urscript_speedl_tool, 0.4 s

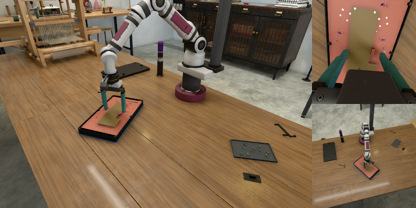R -181 485 760, 0 100 0, 97 0 -24, 76. Camera 538, 1 52 86, 100 -1 0

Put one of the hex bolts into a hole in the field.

speedl(in_tool([-0.064, 0.110, -0.035, 0.00, -0.02, -1.21]), a=5)
rq_move(132)
